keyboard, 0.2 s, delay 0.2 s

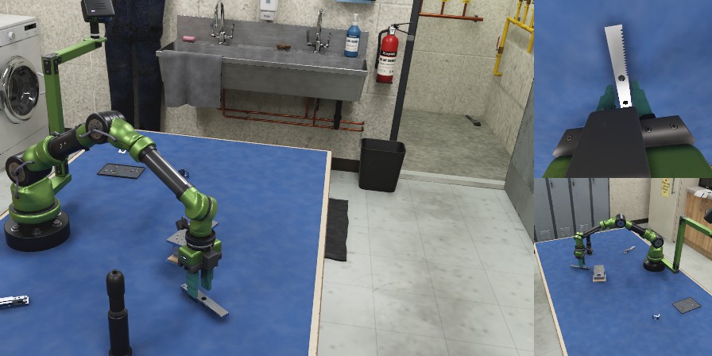R -112 790 1049, -1 100 0, -67 0 -74, 33. Camera 832, 3 42 91, 100 -6 0

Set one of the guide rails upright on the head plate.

> f7
